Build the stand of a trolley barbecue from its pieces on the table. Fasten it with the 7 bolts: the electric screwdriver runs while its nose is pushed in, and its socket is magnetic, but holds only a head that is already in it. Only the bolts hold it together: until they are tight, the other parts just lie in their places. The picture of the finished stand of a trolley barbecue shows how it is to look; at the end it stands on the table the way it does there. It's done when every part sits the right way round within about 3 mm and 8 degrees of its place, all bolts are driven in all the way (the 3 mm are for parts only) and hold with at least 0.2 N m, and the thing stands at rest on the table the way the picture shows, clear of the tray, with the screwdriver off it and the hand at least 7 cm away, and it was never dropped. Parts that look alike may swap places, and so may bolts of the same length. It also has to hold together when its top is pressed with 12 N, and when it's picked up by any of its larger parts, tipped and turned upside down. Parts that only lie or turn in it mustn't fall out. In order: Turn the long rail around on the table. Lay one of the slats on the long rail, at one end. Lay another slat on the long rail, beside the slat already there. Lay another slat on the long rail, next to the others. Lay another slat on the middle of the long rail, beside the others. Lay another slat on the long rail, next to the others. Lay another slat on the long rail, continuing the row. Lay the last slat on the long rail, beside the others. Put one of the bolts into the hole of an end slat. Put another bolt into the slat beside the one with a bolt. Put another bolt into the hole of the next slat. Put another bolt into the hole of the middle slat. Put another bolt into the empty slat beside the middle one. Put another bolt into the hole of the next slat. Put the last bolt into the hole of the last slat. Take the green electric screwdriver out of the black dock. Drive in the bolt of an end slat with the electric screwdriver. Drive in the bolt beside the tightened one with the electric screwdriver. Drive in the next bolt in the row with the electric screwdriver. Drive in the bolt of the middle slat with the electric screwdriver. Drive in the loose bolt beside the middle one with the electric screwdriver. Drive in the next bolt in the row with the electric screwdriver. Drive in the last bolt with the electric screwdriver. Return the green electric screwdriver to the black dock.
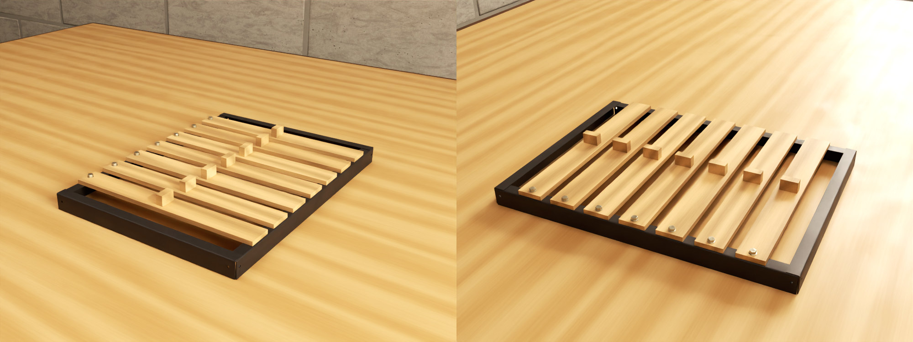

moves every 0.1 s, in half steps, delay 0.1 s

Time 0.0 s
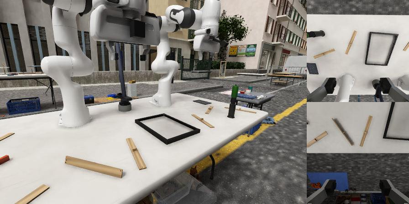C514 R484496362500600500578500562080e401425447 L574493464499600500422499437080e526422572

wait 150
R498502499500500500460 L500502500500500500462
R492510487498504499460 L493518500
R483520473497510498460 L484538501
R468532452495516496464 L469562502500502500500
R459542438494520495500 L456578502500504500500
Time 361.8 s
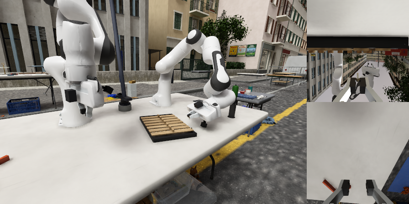C514 R443542373500600499574500433030e397423457 L549569441410533473529501404007e584462533

hold
L498502499
hold
hold
hold
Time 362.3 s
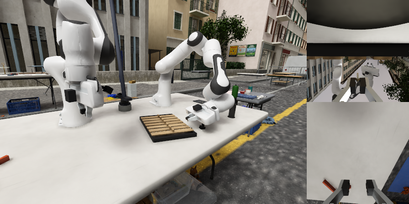C514 R443543373500600500574500433030e397423457 L548571440409532473529500404007e585464532

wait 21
L502506501
L506520502
L506530502
L502530501
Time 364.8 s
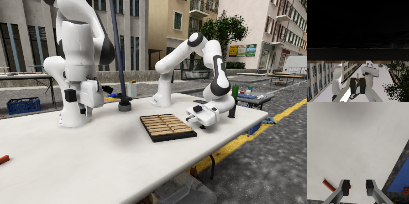C514 R443543373500600500574500433030e397423457 L549574441409532473529501404007e586467531

L498520499
hold
hold
hold
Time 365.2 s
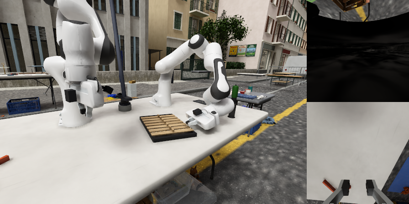C514 R443543373500600500574500433030e397423457 L549577440409532473529500404007e587469531

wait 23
L500502500
L502502501502500497500
L502504501504500495500
L500504500504500495500
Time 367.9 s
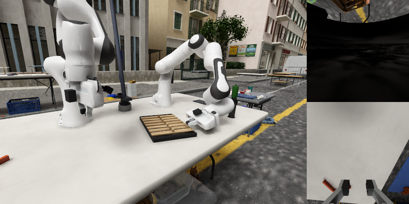C514 R443543373500600500574500433030e397423457 L549577440410534473529501404007e586468530

hold
L500502500
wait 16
L500502500
hold
L500502500
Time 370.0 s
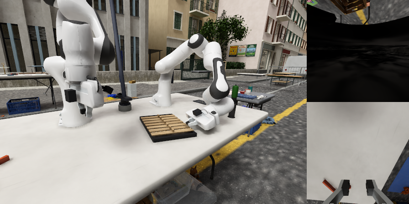C514 R443543373500600500574500433030e397423457 L549578441410535473529502404007e586468530

L500502500
hold
hold
hold
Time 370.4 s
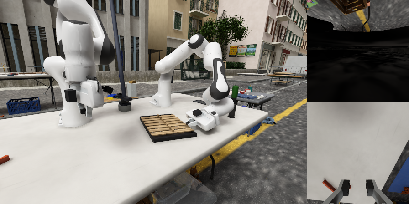C514 R443543373500600500574500433030e397423457 L549578441410535473529502404007e586468530

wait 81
L500500500500500500514
L500500500500500500508
hold
hold
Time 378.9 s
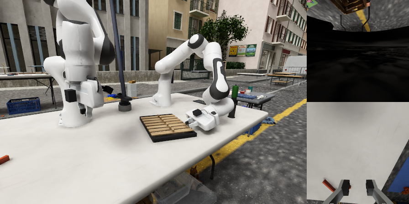C514 R443543373500600500574500433030e397423457 L549578441410535473529502404015e586468530

hold
hold
L500494500
L500478500
L505458504
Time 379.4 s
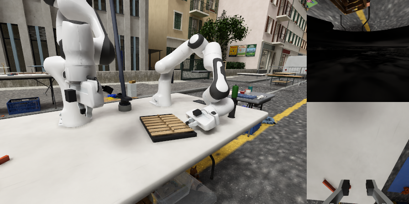C514 R443543373500600500574500433030e397423457 L549577441410535473529502404015e585467530

L513444520501494496500
L524444542503488490500
L535462571505482486500
L545486588507478483500
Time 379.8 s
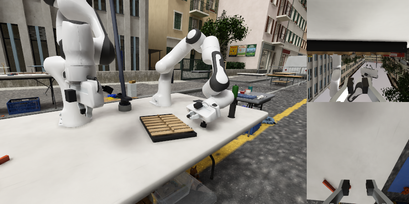C514 R443543373500600500574500433030e397423457 L551568445413538470533501406015e582457536

L552496595509476482500
L551494592511478481500
L556496593511476481500e456446550
L557500592510476483500
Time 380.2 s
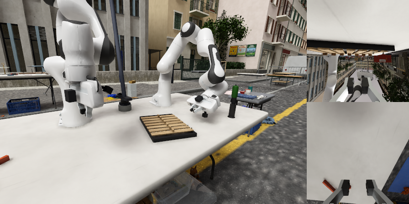C514 R443543373500600500574500433030e397423457 L563565466427553457551501414015e571439550

L558500593511476486500
L559496588511476488500
L560496587511476488500
L559500588510476490500
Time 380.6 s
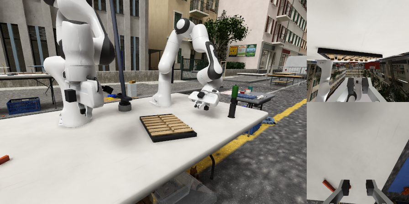C514 R443543373500600500574500433030e397423457 L574565483440562449565501424015e565433556

L562502591510476490500
L565502590510476493500
L565500588509478494500
L563498589506478495500
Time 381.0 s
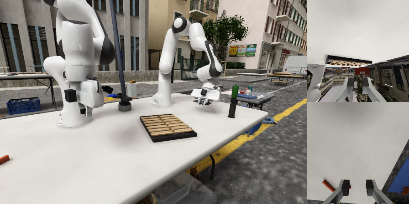C514 R443543373500600500574500433030e397423457 L589565504456570444579501439015e558429563

L562498588506476495500
L559498588508474496500
L553498589510474497500
L551496592511476496500
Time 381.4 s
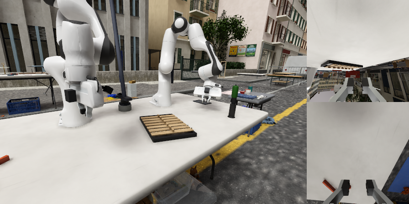C514 R443543373500600500574500433030e397423457 L601565522469574440589501454015e556427568

L546498596512476494500
L542502601516476492500
L537504605520474493500
L530504607524474495500
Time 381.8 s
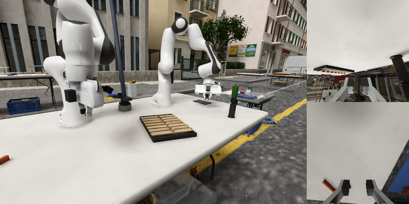C514 R443543373500600500574500433030e397423457 L611564543483580443596500471015e553426572

L522506611526474495500
L516506613529476494500
L506508614531476495500
L496510609534476498500
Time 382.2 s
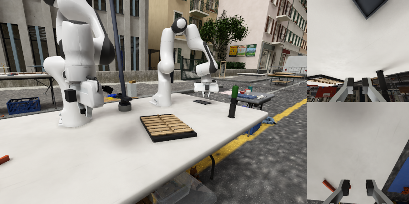C514 R443543373500600500574500433030e397423457 L615566566495590457599500489015e551425576

L492510608536478499500
L489508609537478500500
L485508611537478500500
L487514605536478502500
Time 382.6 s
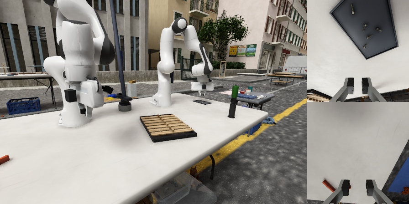C514 R443543373500600500574500433030e397423457 L614567590501598480600501506015e550425579

L490534587530482503500
L495552564522488504500e559526538
L497554535512494501500
L500542513506498499500
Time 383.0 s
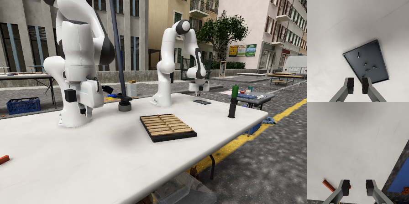C514 R443543373500600500574500433030e397423457 L612575607499600498598501518015e559429586

L502524501
hold
hold
L500500500
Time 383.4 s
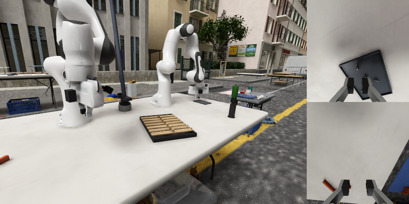C514 R443543373500600500574500433030e397423457 L612579607500600500598500518015e563431587

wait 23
L500510500500498500500
L499522502500496500500
L497526500500496500500
L498522499
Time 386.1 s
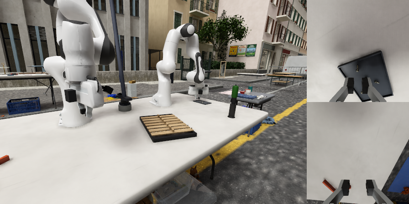C514 R443543373500600500574500433030e397423457 L612582608500600500598500520015e566433588

L500516500500498500500
L500512500
hold
L501504498
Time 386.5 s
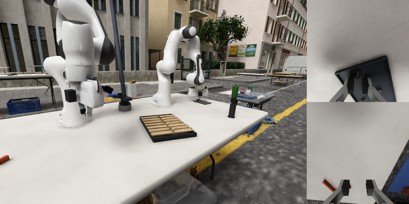C514 R443543373500600500574500433030e397423457 L612585607500600500598500521015e569435589

L501504498
L498504499
L500502500
L500502500
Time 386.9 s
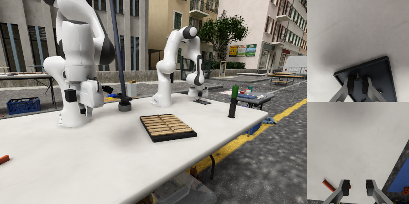C514 R443543373500600500574500433030e397423457 L612586607500600500598500521015e570436589

hold
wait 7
L498502499
hold
hold
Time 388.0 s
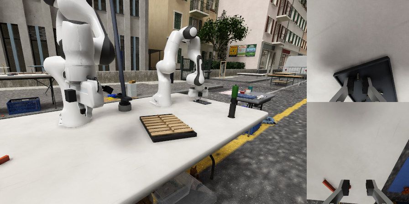C514 R443543373500600500574500433030e397423457 L612586607500600500598500521015e570436589

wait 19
L500500500500500500495
hold
hold
L500500500500500500497
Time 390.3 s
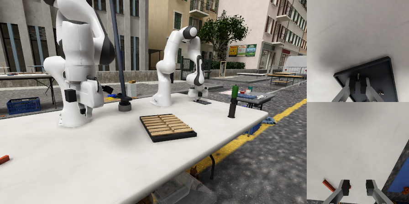C514 R443543373500600500574500433030e397423457 L612586607500600500598500521009e570436589

hold
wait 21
L502490501
L500470503
L502452487494504498500
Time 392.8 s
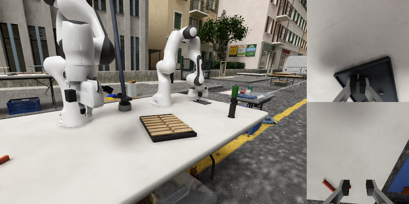C514 R443542373500600500574500433030e397423457 L612585607500600500598500521007e568434588

L501440458485510497500
L499448430477516498500
L496468408470522497500
L497486393462524497500
